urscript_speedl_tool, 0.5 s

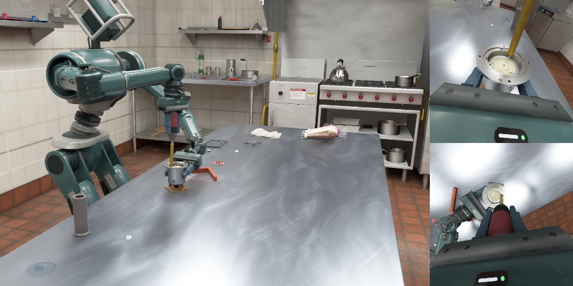R -150 322 1518, -3 100 -4, -62 -5 -78, 35. L -140 492 1526, -38 30 -87, -92 0 40, 63. Base. Camera 553, 0 24 97, 100 -1 0

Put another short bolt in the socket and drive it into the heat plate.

speedl(in_tool([-0.002, -0.001, 0.004, 0.00, 0.00, 0.00]), a=5) # right
rq_move(255) # right
speedl(in_tool([0.000, 0.000, 0.000, 0.00, 0.00, 0.00]), a=5) # left
rq_move(133) # left
set_base([0.000, 0.000, 0.000])
